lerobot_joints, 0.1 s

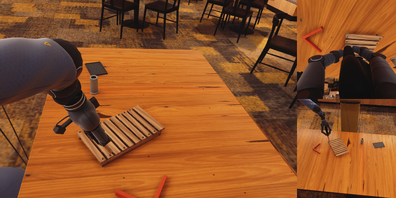R joints 66 64 -98 126 -47 -33 16, 588 -263 158, 32 22 -92, -51 86 3, 15, tips 0 -18 175, 15 24 178, -15 14 175. Torso joints 896. Base. Camera 591 -812 708, 20 79 -58, 98 -18 10
{"j1.pos": 66.0, "j2.pos": 64.0, "j3.pos": -98.0, "j4.pos": 126.0, "j5.pos": -46.7, "j6.pos": -33.0, "j7.pos": 15.7, "grip.pos": 10, "thumb_x.pos": 0.0, "thumb_y.pos": -17.9, "thumb_z.pos": 174.7, "index_x.pos": 15.2, "index_y.pos": 24.4, "index_z.pos": 178.1, "middle_x.pos": -15.2, "middle_y.pos": 14.0, "middle_z.pos": 175.4, "t1.pos": 895.7, "forward.pos": 0.0, "left.pos": 0.0, "turn_left.pos": 0.0}

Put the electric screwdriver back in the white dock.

{"j1.pos": 70.0, "j2.pos": 61.7, "j3.pos": -99.5, "j4.pos": 127.9, "j5.pos": -51.4, "j6.pos": -32.8, "j7.pos": 22.1, "grip.pos": 0, "thumb_x.pos": 0.0, "thumb_y.pos": 0.3, "thumb_z.pos": 166.4, "index_x.pos": 15.2, "index_y.pos": 4.6, "index_z.pos": 171.6, "middle_x.pos": -15.2, "middle_y.pos": 4.4, "middle_z.pos": 171.9, "t1.pos": 889.6, "forward.pos": -0.1, "left.pos": 0.0, "turn_left.pos": -0.1}
